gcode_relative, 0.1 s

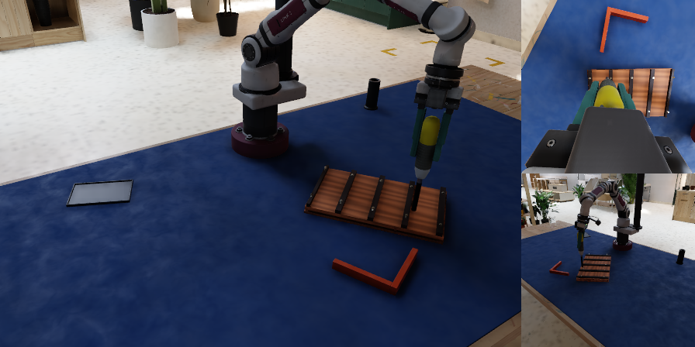R 518 75 201, 12 -17 -98, -85 -53 -1, 33. Camera 1036 -634 653, -72 45 -53, 52 85 1

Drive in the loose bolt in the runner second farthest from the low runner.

G91 G1 X-1.9 Y-1.1 Z0.0 A0.0 B0.0 C0.0 S22.8
